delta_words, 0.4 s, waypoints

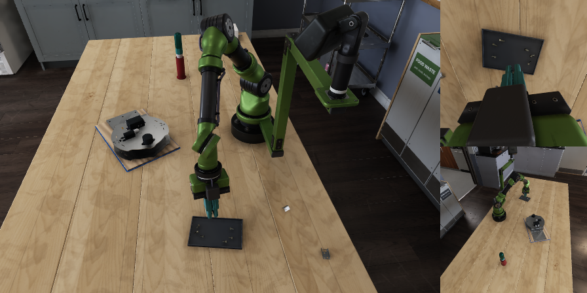R -25 699 535, 5 98 -17, -96 0 -27, 6. Camera 765, 0 65 76, 100 0 0

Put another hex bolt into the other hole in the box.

R left 38 up 57 away 58 cw 25 close 6
